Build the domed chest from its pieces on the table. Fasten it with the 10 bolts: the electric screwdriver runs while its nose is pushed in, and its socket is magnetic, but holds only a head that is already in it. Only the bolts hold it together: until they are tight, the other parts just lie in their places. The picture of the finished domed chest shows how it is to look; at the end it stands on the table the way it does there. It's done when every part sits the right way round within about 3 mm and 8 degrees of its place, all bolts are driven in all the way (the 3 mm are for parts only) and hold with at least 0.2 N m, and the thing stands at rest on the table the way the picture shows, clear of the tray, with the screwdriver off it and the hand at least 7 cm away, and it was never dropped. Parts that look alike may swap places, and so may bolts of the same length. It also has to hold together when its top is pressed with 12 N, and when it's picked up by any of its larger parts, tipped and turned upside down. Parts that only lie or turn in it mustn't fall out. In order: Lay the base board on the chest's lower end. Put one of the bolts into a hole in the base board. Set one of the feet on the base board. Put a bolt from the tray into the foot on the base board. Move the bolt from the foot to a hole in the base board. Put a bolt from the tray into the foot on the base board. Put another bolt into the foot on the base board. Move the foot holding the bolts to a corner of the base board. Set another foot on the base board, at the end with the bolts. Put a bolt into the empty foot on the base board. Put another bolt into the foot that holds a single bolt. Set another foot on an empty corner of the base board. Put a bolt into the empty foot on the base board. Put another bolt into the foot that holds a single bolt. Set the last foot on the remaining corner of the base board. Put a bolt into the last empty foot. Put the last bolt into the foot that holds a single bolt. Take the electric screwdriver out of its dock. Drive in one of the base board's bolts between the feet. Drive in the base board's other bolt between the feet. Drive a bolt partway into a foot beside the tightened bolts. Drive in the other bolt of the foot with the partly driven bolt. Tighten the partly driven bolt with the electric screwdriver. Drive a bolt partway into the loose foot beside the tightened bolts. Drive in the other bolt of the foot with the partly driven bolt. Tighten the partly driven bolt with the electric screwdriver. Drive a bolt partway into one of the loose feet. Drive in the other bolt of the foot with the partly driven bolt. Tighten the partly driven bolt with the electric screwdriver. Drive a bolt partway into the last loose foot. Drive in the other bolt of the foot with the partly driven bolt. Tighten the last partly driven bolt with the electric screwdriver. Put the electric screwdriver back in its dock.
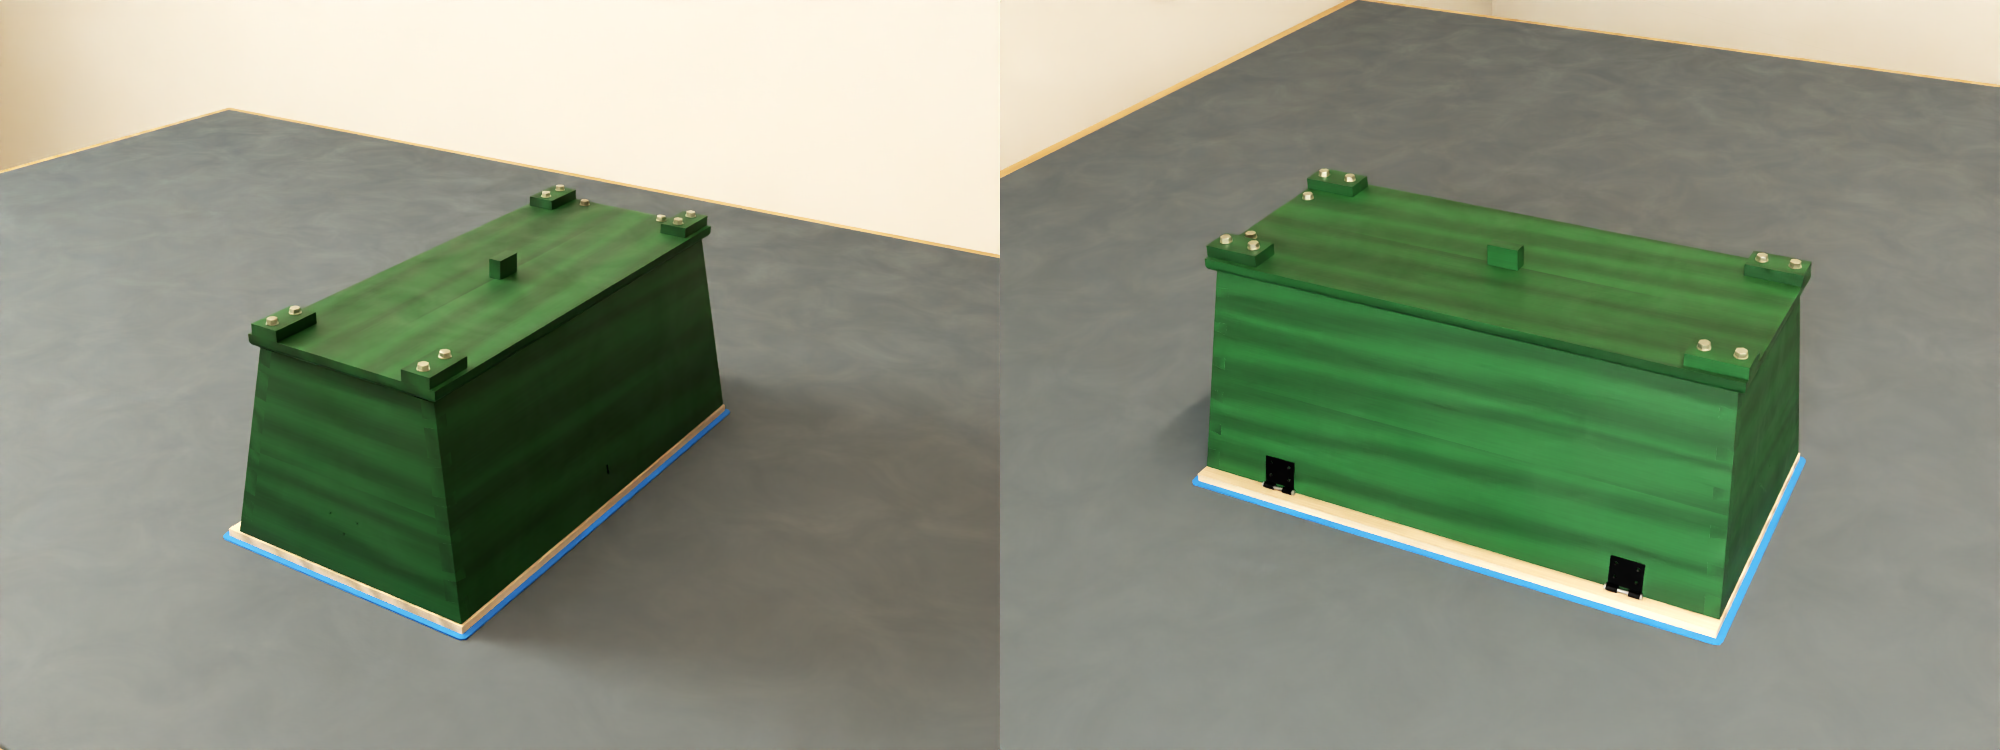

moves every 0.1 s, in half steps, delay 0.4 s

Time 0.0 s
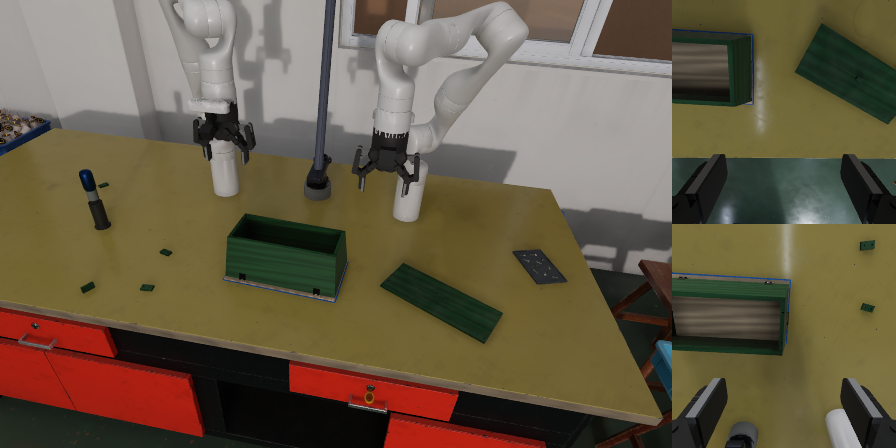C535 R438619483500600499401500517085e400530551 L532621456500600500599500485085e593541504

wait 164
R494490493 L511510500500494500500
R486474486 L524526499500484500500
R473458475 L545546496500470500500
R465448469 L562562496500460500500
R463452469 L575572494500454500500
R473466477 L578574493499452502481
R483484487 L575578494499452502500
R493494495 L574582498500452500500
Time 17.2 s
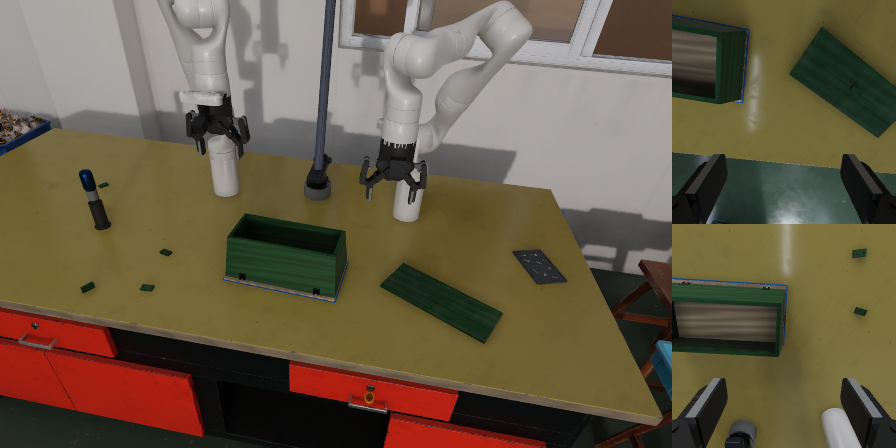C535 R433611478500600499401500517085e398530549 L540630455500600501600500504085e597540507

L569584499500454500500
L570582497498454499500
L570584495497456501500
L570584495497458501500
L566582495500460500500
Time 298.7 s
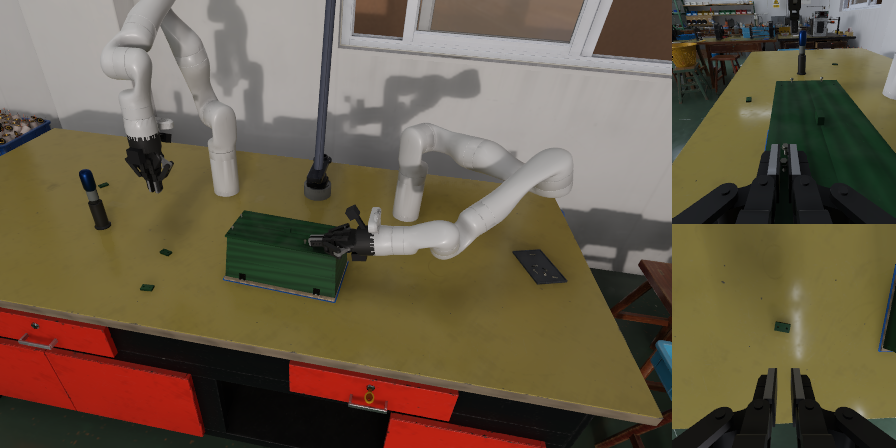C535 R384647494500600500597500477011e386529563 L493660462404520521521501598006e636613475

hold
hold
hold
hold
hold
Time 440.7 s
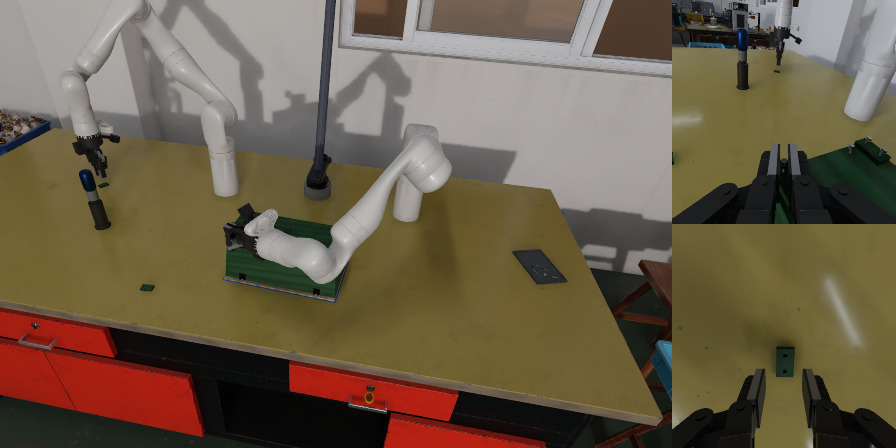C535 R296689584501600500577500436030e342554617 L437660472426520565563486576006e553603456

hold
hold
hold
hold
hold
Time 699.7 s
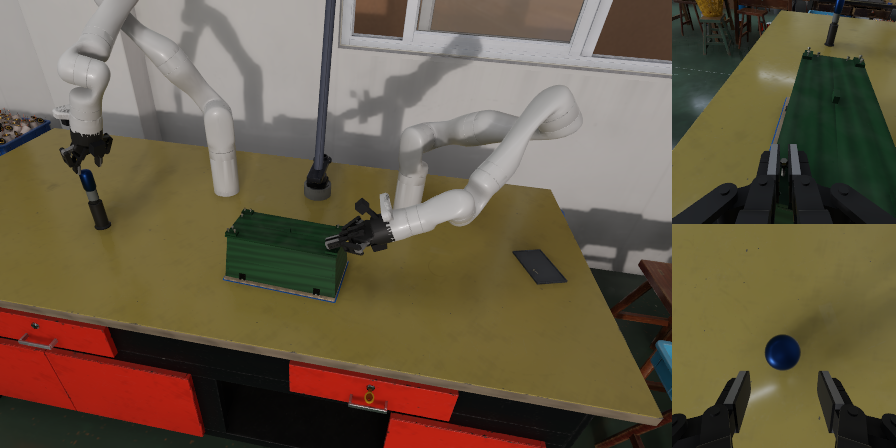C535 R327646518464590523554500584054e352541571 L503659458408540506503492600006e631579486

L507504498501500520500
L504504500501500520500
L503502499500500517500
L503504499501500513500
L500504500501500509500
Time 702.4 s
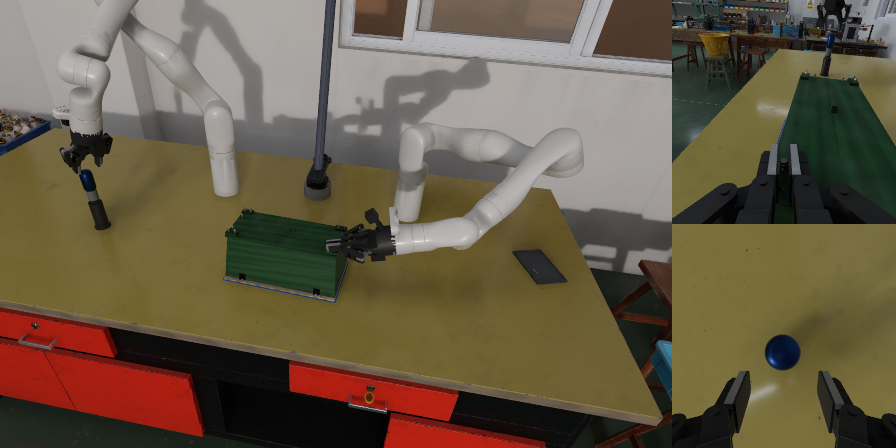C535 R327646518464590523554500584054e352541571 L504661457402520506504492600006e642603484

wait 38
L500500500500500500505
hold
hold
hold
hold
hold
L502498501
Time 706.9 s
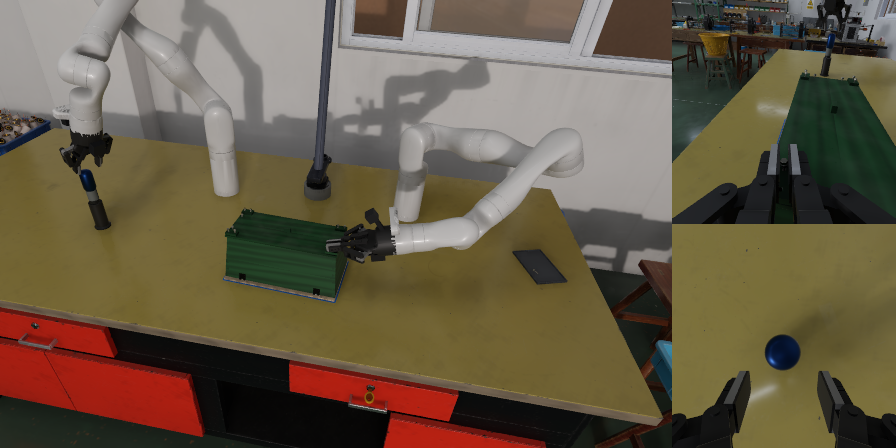C535 R327646518464590523554500584054e352541571 L504661457402520506504492600006e642604484

L509484499498500499500
L522472500497500497500
L552474505492502488500e505420543
L579488511486504482505
L601498515481506476500
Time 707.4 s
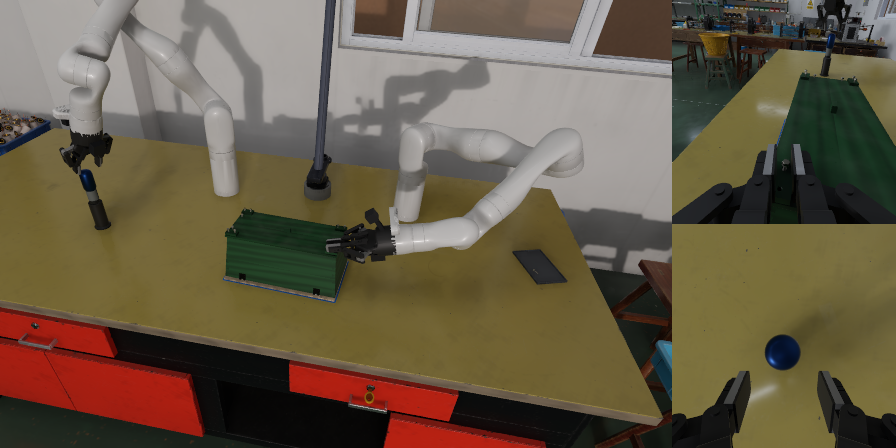C535 R327646518464590523554500584054e352541571 L504660458402520506504492600012e643602484

L607506524480508473500
L609514522479508471500
L609520522479510471497e491424569
L608522524481512471500
L610520525481512471500
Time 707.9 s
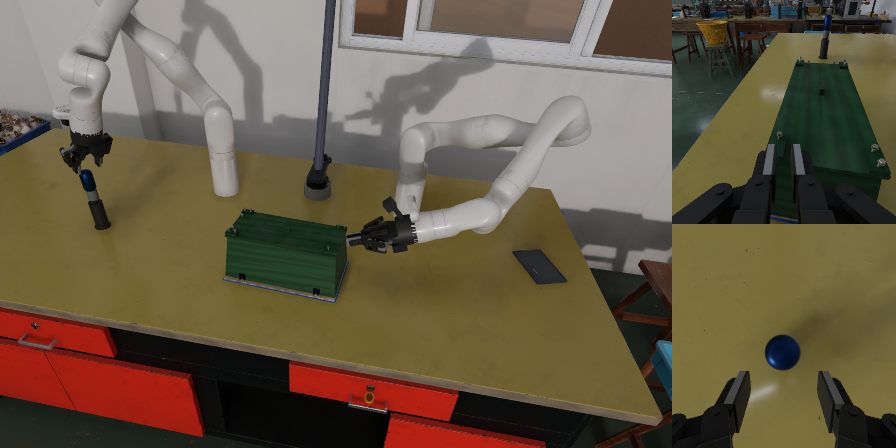C535 R327646518464590523554500584054e352541571 L519656459405532505506501600014e645585496

L610520525483514472500
L612518521483514472500
L612520521484516470500
L614524522484516470500e480460542
L612526521485516471500
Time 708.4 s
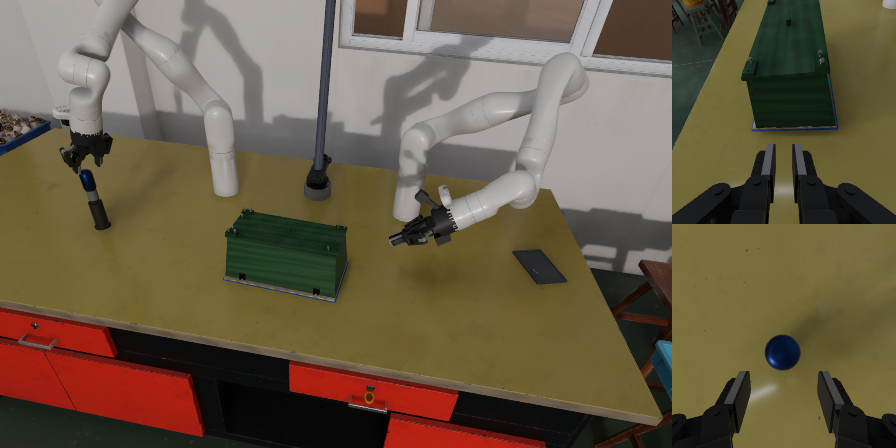C535 R327646518464590523554500584054e352541571 L550661467418557504517518597013e643563519

L612526519485516471500
L612526519485518471500
L612526521487518472500
L612528519490518470500
L612530519490518470500
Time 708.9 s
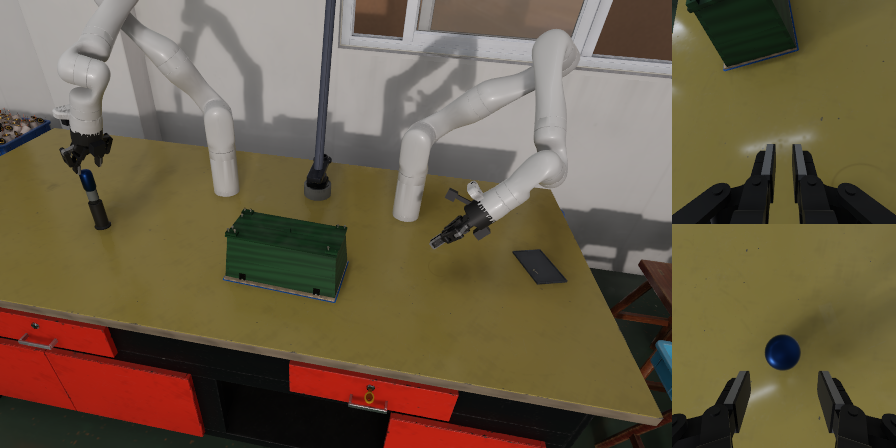C535 R327646518464590523554500584054e352541571 L576666472434575504533525591013e641556529

L612530519490518470500
L612530521490518470500
L610532521492520469500
L611534519492520469500
L609534516494520470500
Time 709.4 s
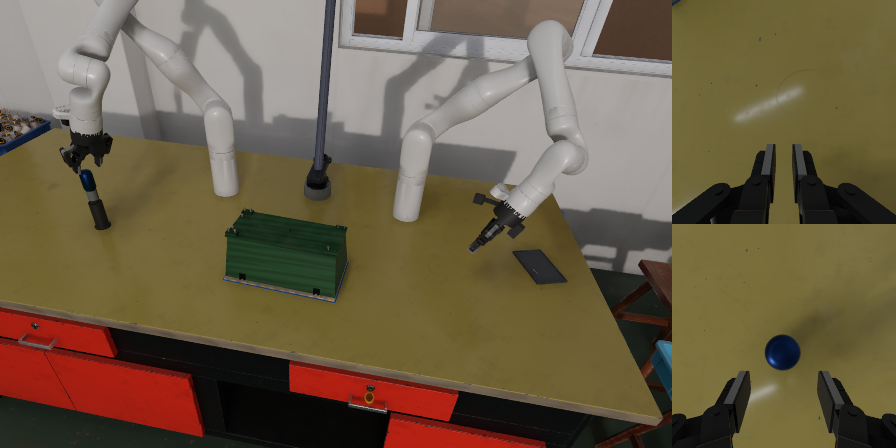C535 R327646518464590523554500584054e352541571 L605674477455589503553524581013e639552536

L609536518494520470500
L607536517496520471500
L602534520497518473500
L576532514497514480500
L546532509499508487500
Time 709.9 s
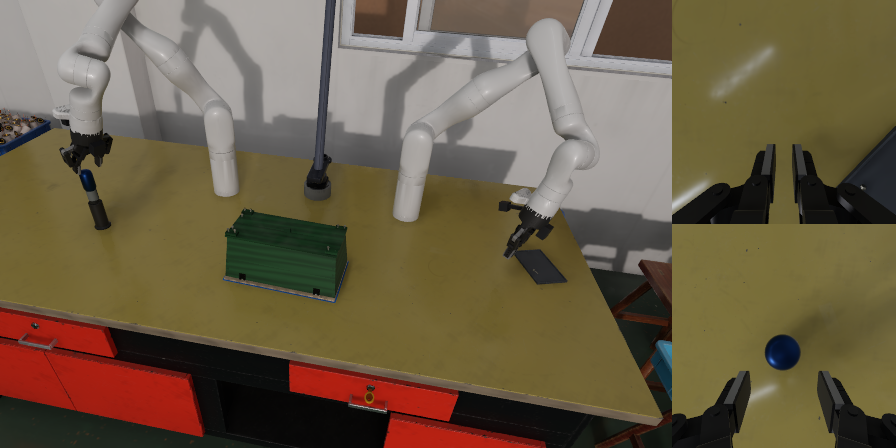C535 R327646518464590523554500584054e352541571 L634682483479598502571514569013e640552540

L519528501499504491500
L507522498500502496500
L501516498
L497512501
L498506499
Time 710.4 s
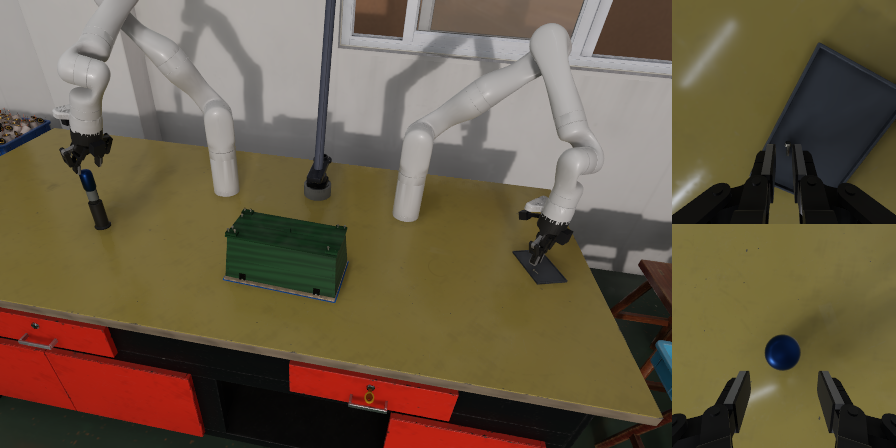C535 R327646518464590523554500584054e352541571 L656691487498600501581501558013e643555540

hold
hold
hold
hold
hold
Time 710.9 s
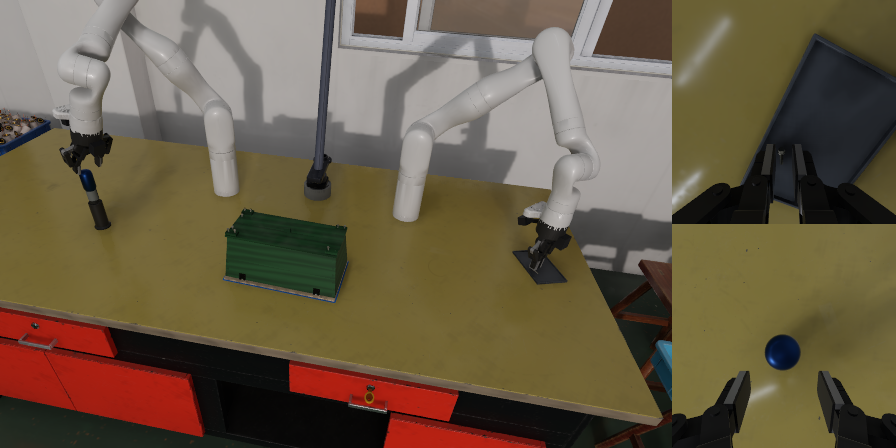C535 R327646518464590523554500584054e352541571 L657695487500600500582500558013e644556538

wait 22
L500500500500500500494
L498500499
hold
hold
hold
L501502498
hold
L498506499
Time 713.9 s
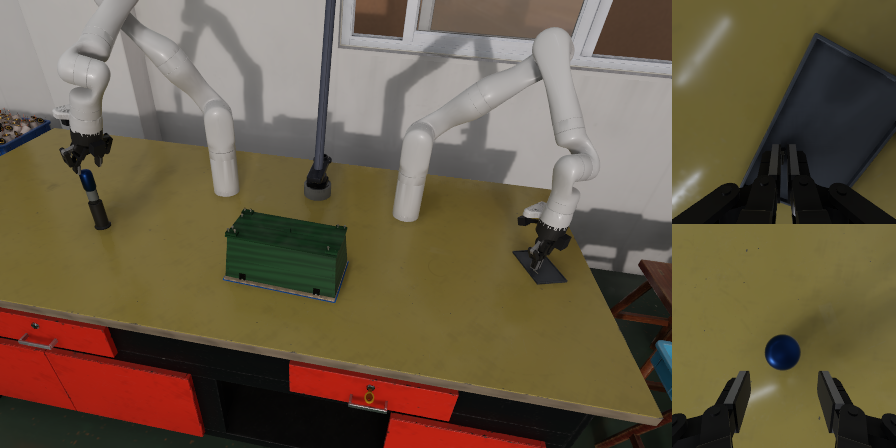C535 R327646518464590523554500584054e352541571 L657695487500600500582500558005e644556538

L500508500
L500508500
L502504501
L504502501
L509502504
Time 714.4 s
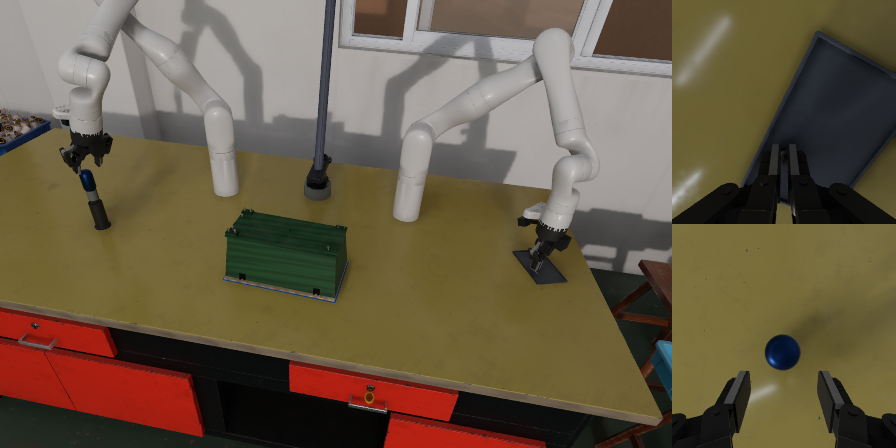C535 R327646518464590523554500584054e352541571 L657696487500600500582500558005e644557537

L512502507
L512502507
L507500505
L503498503
L499496502
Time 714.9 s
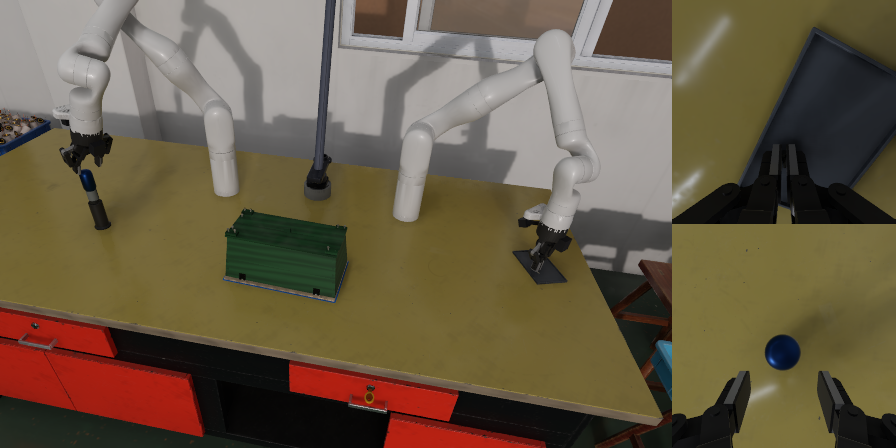C535 R327646518464590523554500584054e352541571 L658696487500600500582500558004e644557537

L497492501500500500507
L497492501
L496494505
hold
hold
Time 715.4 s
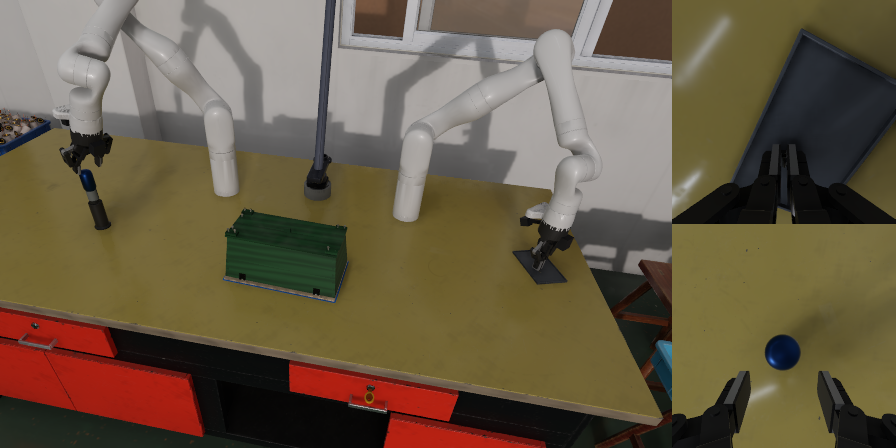C535 R327646518464590523554500584054e352541571 L659696488500600500582500558005e645557539

hold
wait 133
L500504500500498500500
L500508500500496500500
L500510500500496500500
L500510500500496500500
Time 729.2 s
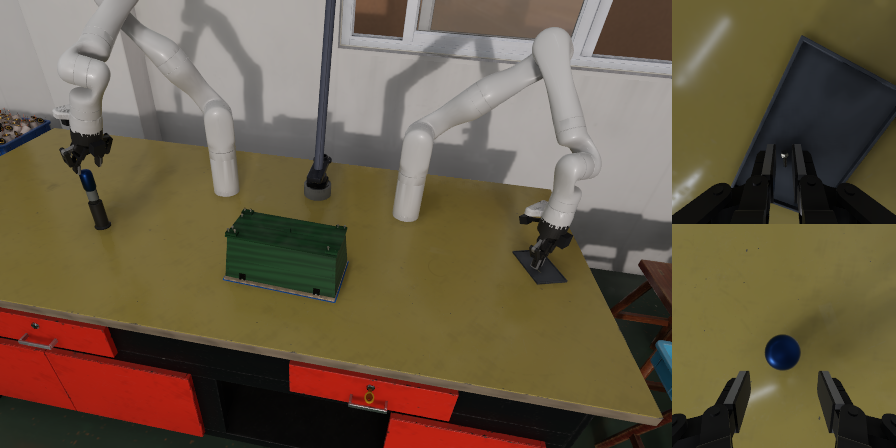C535 R327646518464590523554500584054e352541571 L658695489500600500582500558013e644556540

L499508502500496500500
L499508502
L502504501500498500500
hold
L501502498
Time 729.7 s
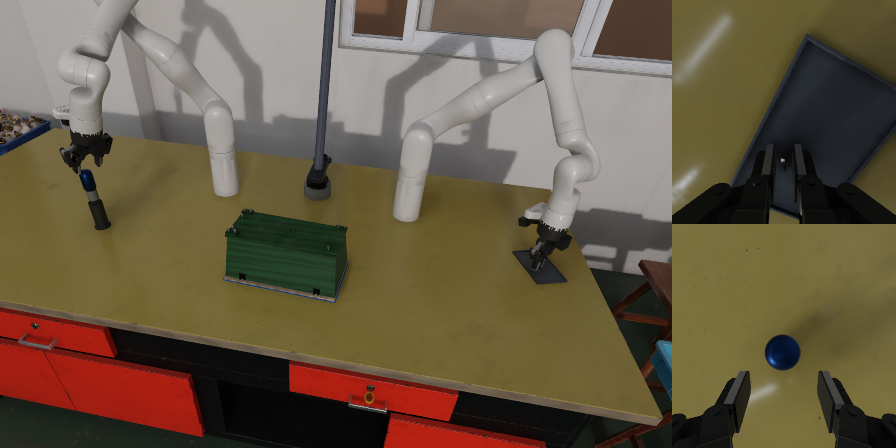C535 R327646518464590523554500584054e352541571 L658697489500600500580500560013e645557539

L498502499500500500487
hold
hold
hold
hold
hold
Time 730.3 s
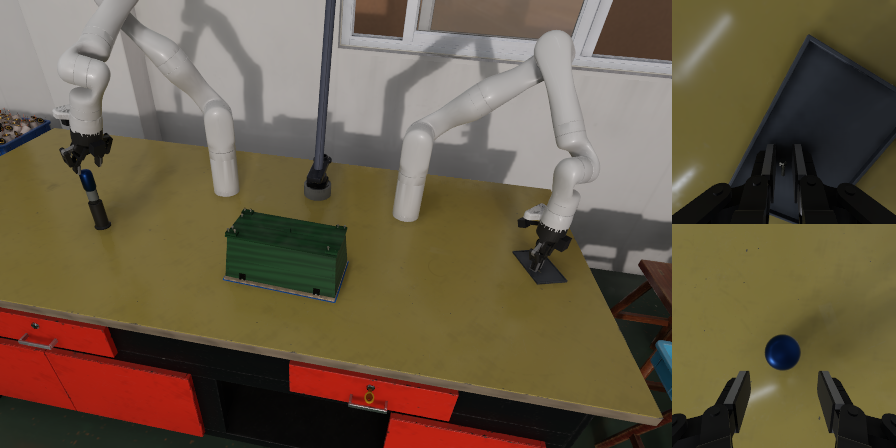C535 R327646518464590523554500584054e352541571 L659698489500600500579500561013e645557538

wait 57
L500500500
L498486499
L494466500
L471454493500494506500
L434456488502488516500
L408460482503484520500
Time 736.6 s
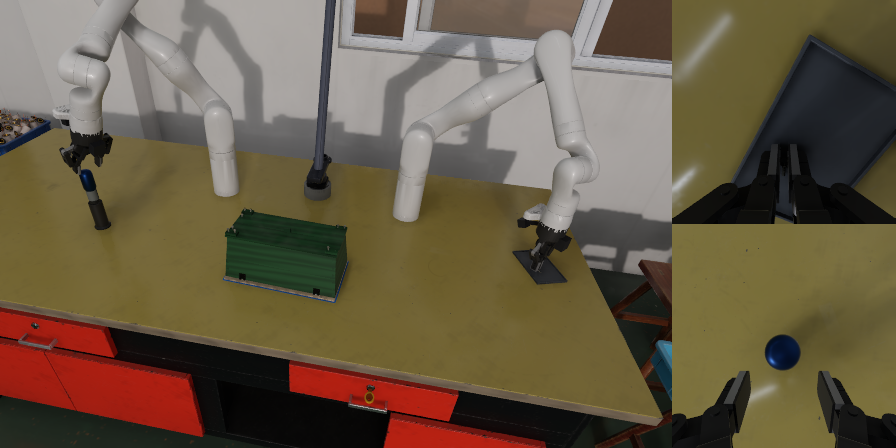C535 R327646518464590523554500584054e352541571 L658698489500600500579500561006e645557538

L396462480501482524500
L392466480503482525500
L392464480505482526500
L391464478505482526500
L393464478505482526500
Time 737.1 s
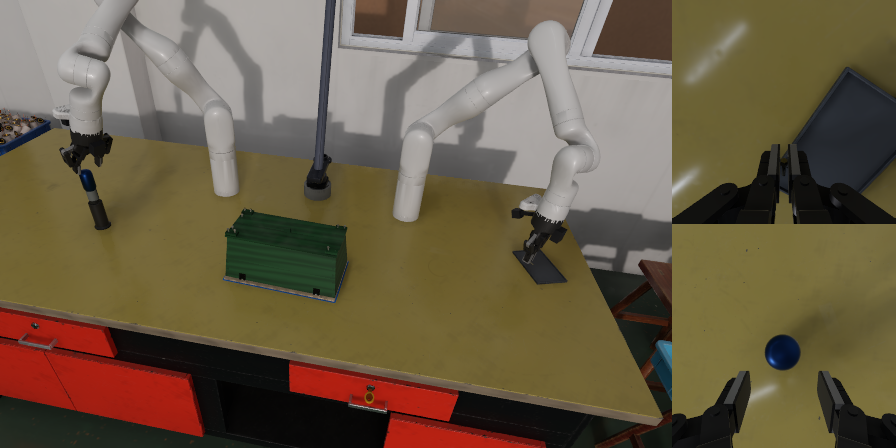C535 R327646518464590523554500584054e352541571 L646688486492600501574506567006e640552540

L391466478505484526500
L389468477507484526500
L387470476507482526500e493500478
L390470475509482527500
L390468475509484527500
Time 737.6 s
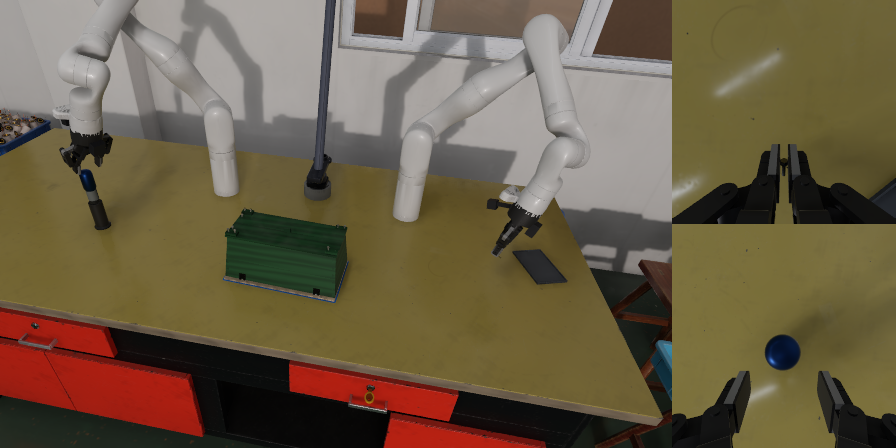C535 R327646518464590523554500584054e352541571 L616677480469595501558518579006e636549538

L390466475509484527500
L389468477510484525500
L390472479510484525500
L390474479512484526500
L392476476512484526500
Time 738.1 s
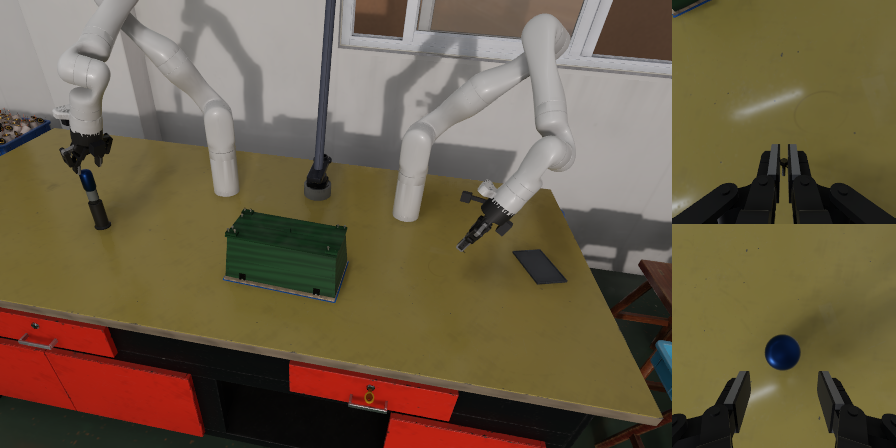C535 R327646518464590523554500584054e352541571 L590670474450587502543522588006e634549533

L392476476513486527500
L393476478514486525500
L393478478514486525500
L393480478514488525500
L394480475516488525500e505544438
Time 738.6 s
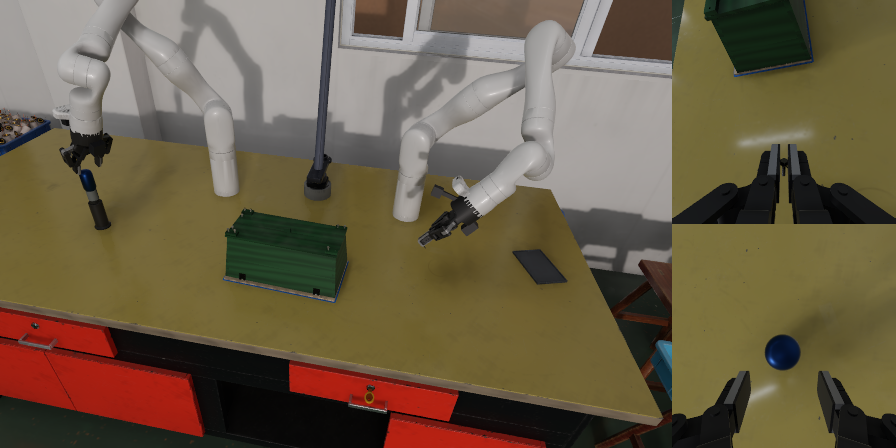C535 R327646518464590523554500584054e352541571 L558661467431572502523520595006e635554522

L393478472516488525500
L392480474516488525500
L395482479514490525500
L411490485512492520500
L436502488508494514500
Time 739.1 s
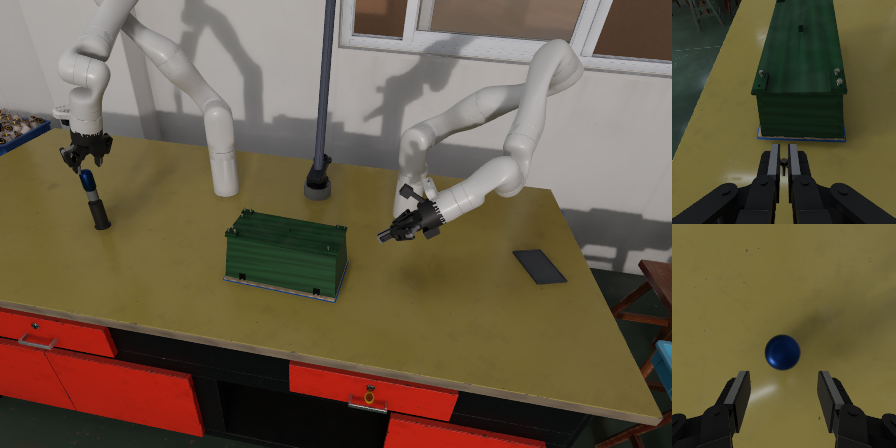C535 R327646518464590524554500584054e352541571 L533656462418557503511511599006e635561510

L462512492505496508500
L482518497
L494518500
L496514500
L498508499
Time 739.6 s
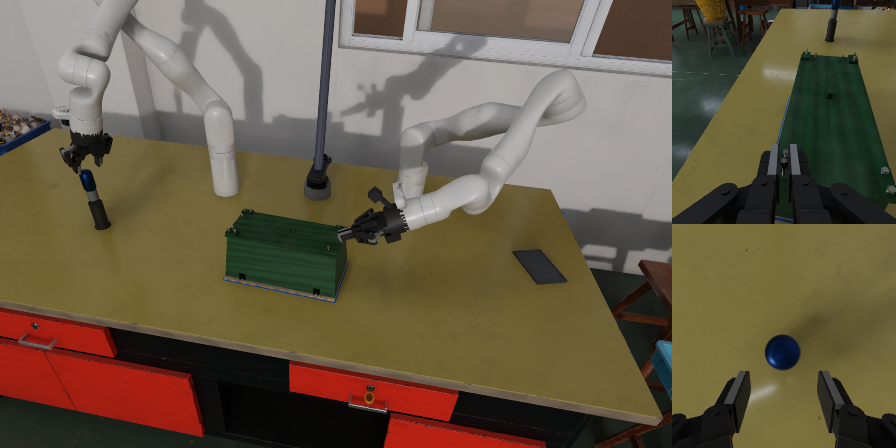C535 R327646518464590523554500584054e352541571 L508652457409540503503499600006e635576492

hold
hold
hold
hold
hold
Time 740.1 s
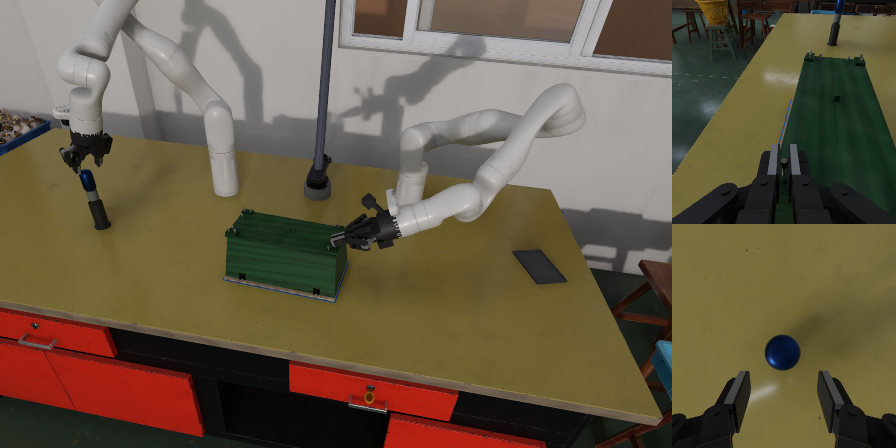C535 R327646518464590523554500584054e352541571 L506656457408539503502498600006e635579490

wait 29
L500502500
L502506501
L504510501
L502510501e501504498
L500508500
L499506502
L500504500
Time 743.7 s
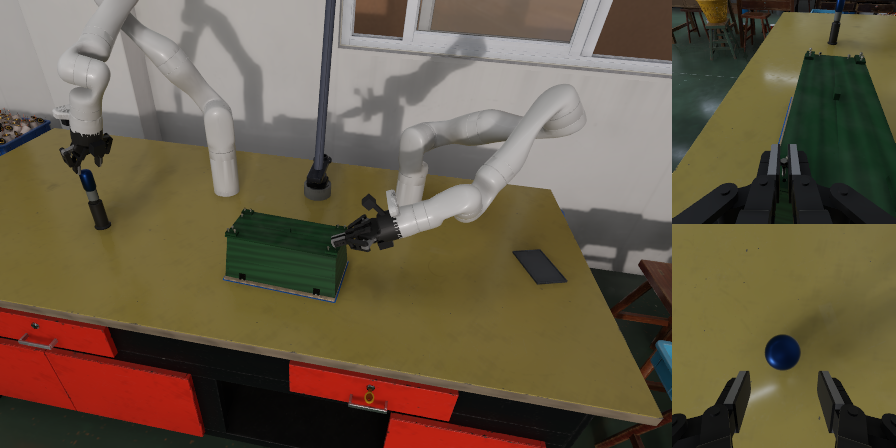C535 R327646518464590523554500584054e352541571 L507656457408540503502498600006e635580490

L500504500
L500504500
L497504501
hold
L496502500
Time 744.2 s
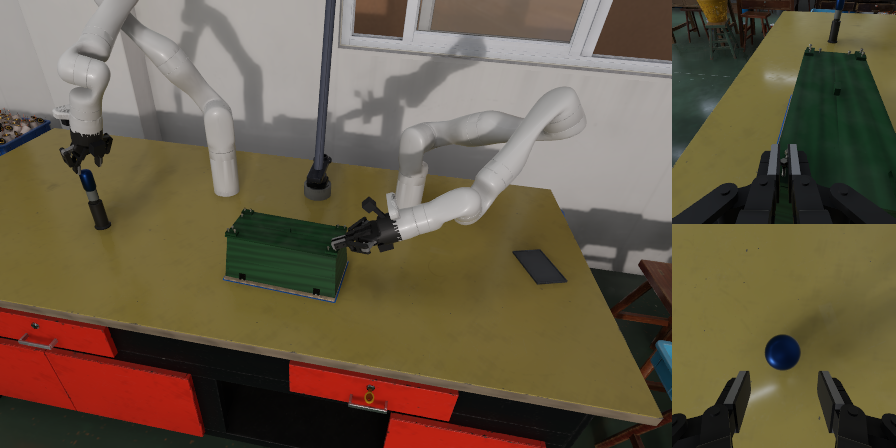C535 R327646518464590523554500584054e352541571 L507658457408540503502498600006e636581489

L498502499500500504500
L502504501506498513500
L504504500508498518500
L505504498505500519500
L503504497502500516500
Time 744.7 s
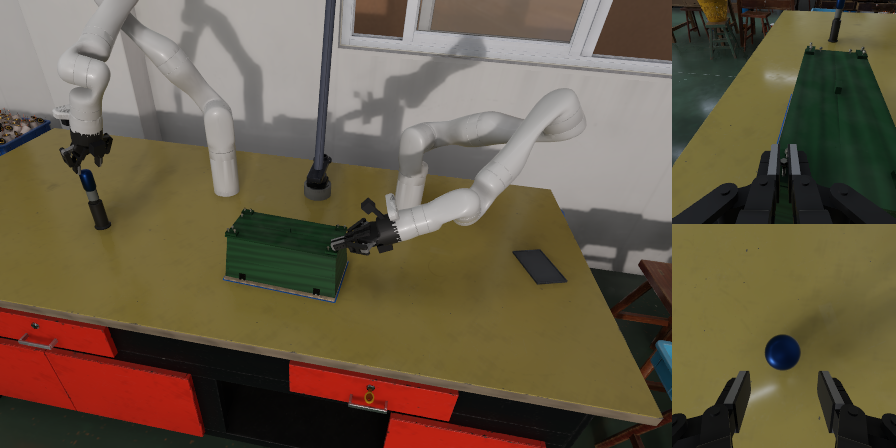C535 R327646518464590523554500584054e352541571 L506659457408540503502498600006e636582489

L503504497501500515500
L503504499499500513500
L504504500
L502504501500500504500
hold
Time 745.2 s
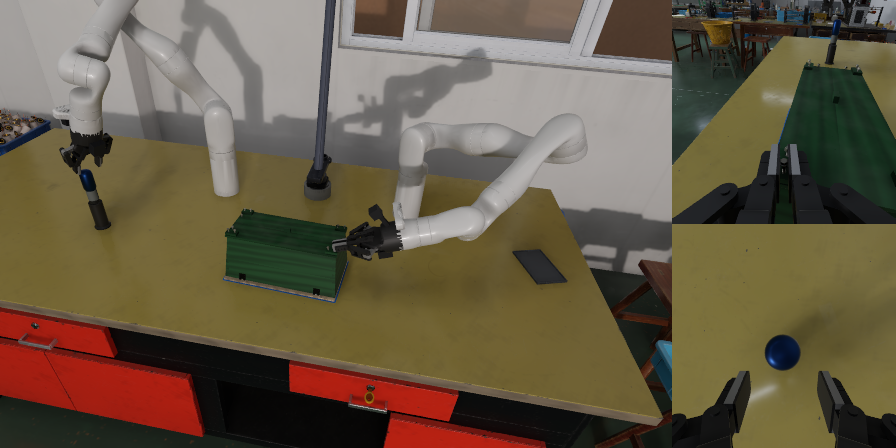C535 R327646518464590523554500584054e352541571 L507660457403526503502495600006e643596487

hold
hold
hold
hold
hold
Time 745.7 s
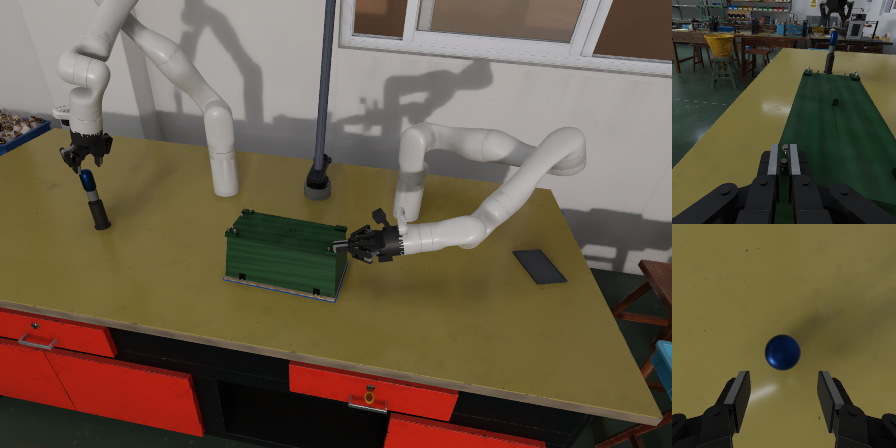C535 R327646518464590523554500584054e352541571 L508661457402520503502495600006e646604487

hold
hold
hold
hold
hold
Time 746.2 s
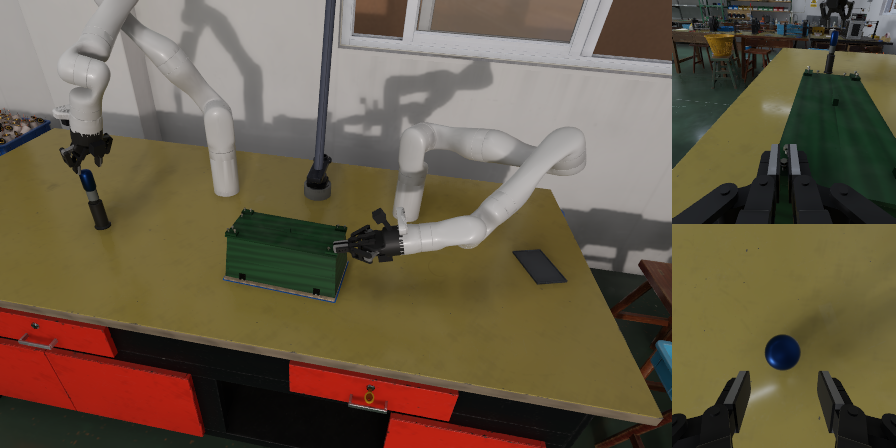C535 R327646518464590523554500584054e352541571 L508661456402521503502495600006e646604487

hold
hold
hold
hold
hold
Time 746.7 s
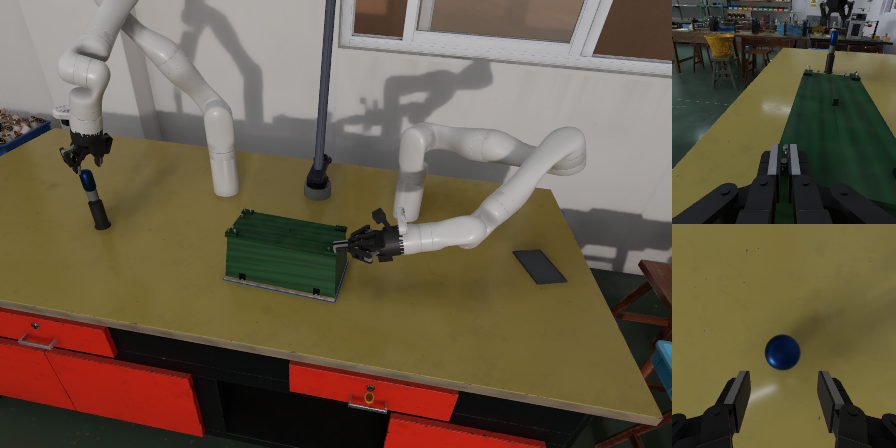C535 R327646518464590523554500584054e352541571 L508661456402521503502495600006e646604487

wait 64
L500500500500500500515
L500500500500500500505
hold
hold
hold
hold
R497506501 L504492501
R492520505 L511476500501500498500
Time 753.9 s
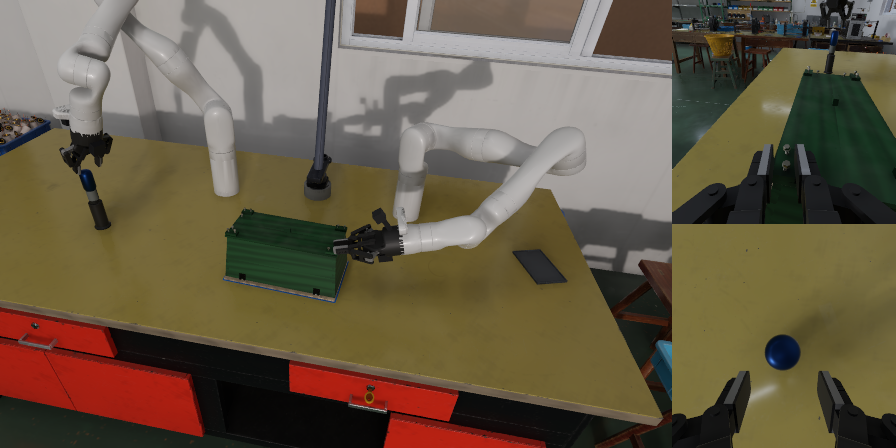C535 R327646518464590523554500584054e352541571 L508661457402521503502495600010e646604487

R486534510e477516500 L529464498501500492500
R483540511 L551462496501500481500
R484542509 L573466494503502471500
R484540509 L587468497502504462500e440332567
R486538510 L597470499501504451500
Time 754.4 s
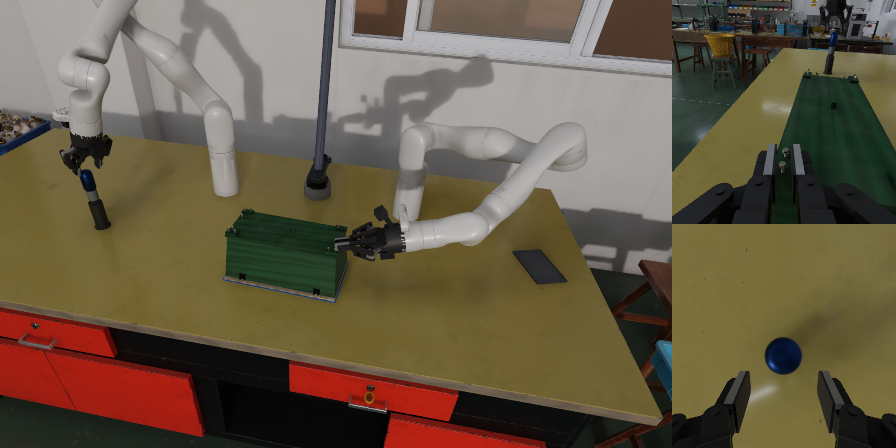C535 R326649519464590524554500584054e351542571 L510658457402522503502495600011e646602489

R488532508 L599472504500506444500
R492524505 L602478507498508437500
R494514504 L603484510496508432500
R497506503500500500460 L605488510496508428500
R500502500500500500460 L609492512497506424500
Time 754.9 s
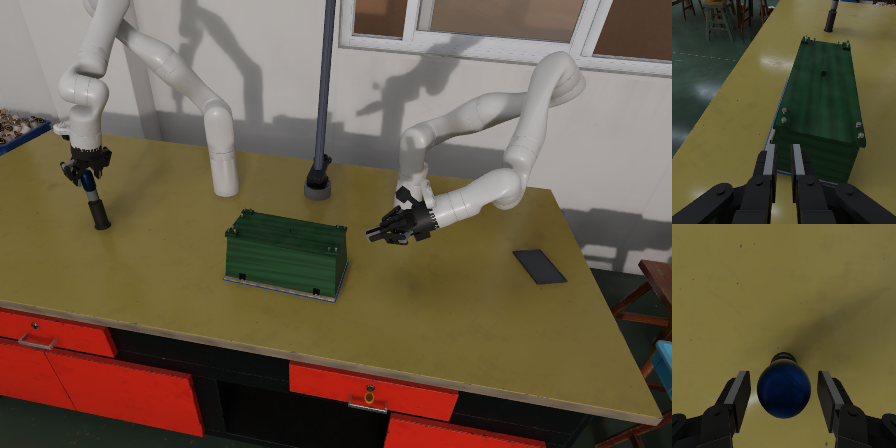C535 R322659521464590524554499584054e345546570 L530649456414551505501493600011e635565504

R500500500500500500460 L609494512494502425500
R501498498500500500460 L606496508493498429500
R500500500500500500490 L592496505493496440500
R500500500500500500490 L568498502494496455500
R500500500500500500490 L540500500494498470500
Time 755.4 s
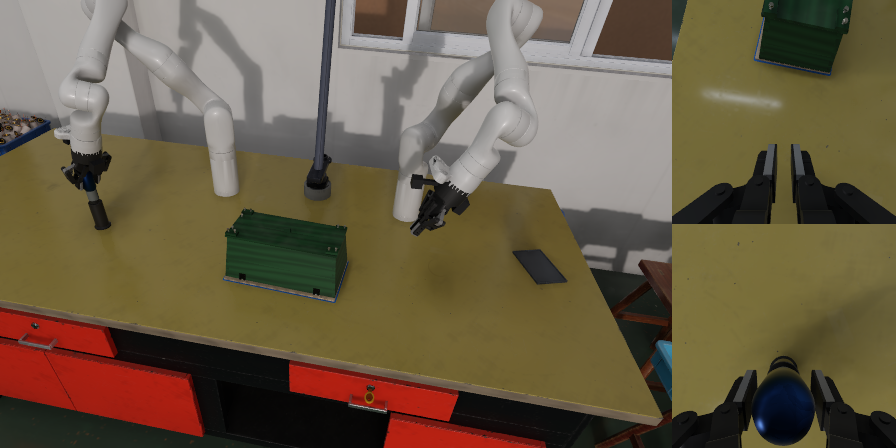C535 R321662522464590524554499584035e343548570 L558647459459591506503495600011e606537521

L517500500
hold
hold
hold
hold
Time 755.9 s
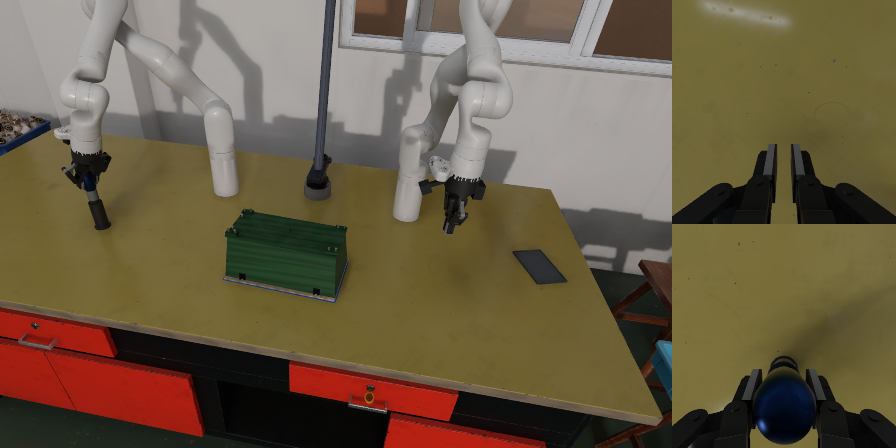C535 R321662522464590524554500584035e343547570 L576647460498600500498500600011e589529529

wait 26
R500498500
R500482500
R498458499
R499432497e527476525
R500422500
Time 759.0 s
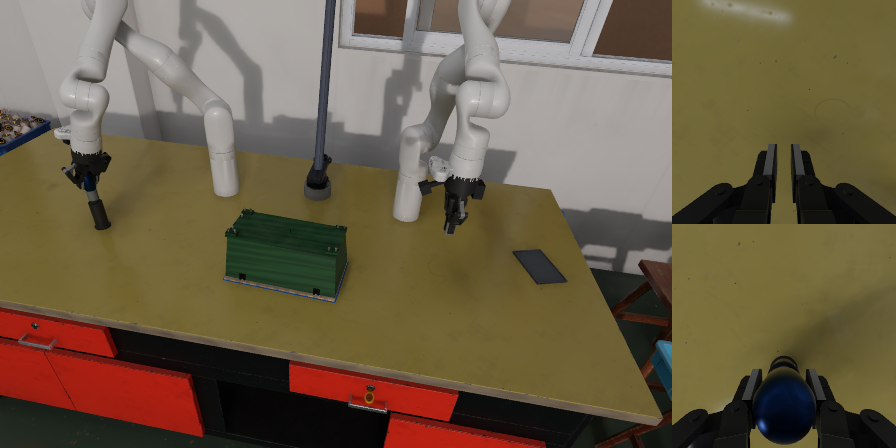C535 R321662522464590524554499584035e343548570 L576647460499600500498500600011e589529529

R500418500
R497420501
R503420499501498498500
R513422494501494498500e529482520
R539434487500480494500
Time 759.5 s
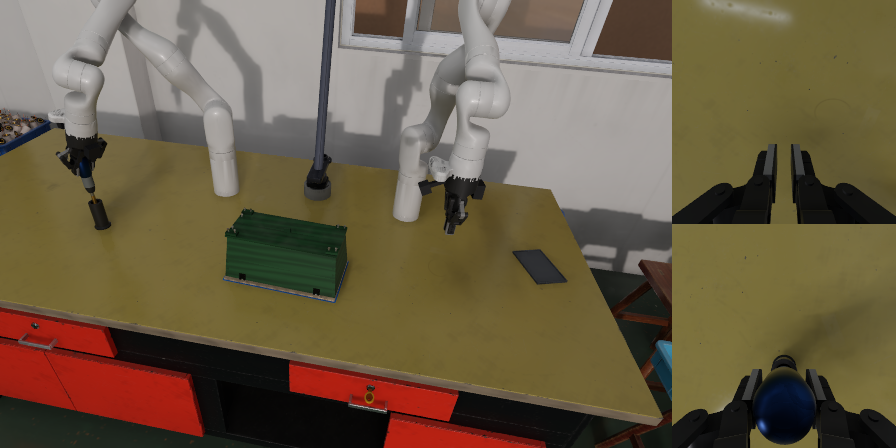C535 R321648522464591523554500584035e348543574 L576647460499600500498500600011e589529529

R567450483502466488500
R590464477501456485500
R599474476502452484500e522488521
R602480475499450485500
R602482475499450485500
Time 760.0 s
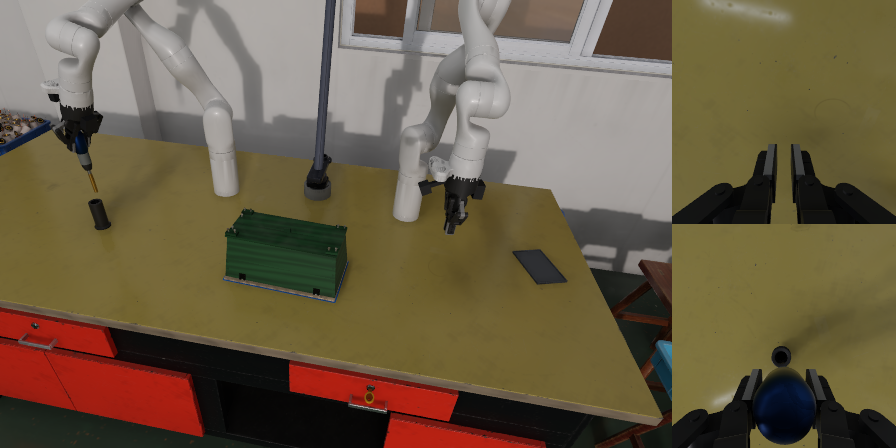C535 R329628520466592519542497591035e359536581 L576647460499600500498500600011e589529529

R602484473499450487500e499500513
R600484474498450489500
R602486475495448490500
R604486474495448490500
R604488474497448492500
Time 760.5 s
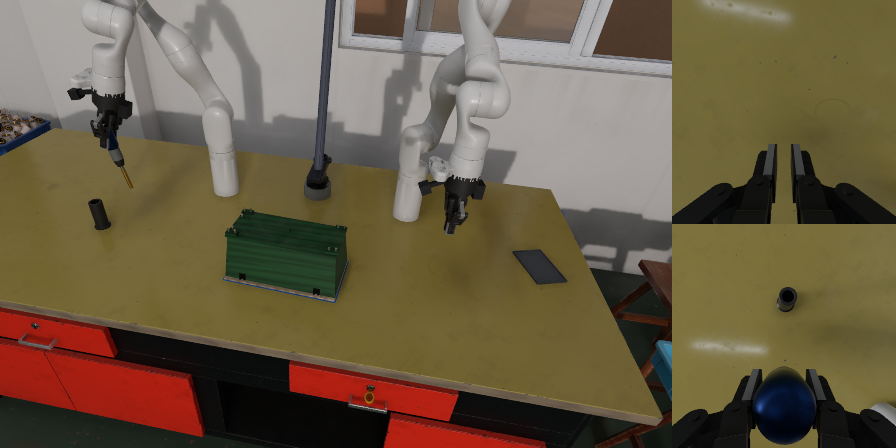C535 R352623513472596506502495600035e364534586 L576647460499600500498500600011e589529529

R604490475494448493500
R601492477493448497500
R599492476493448497500
R601490477492448499500
R599492476491448501500
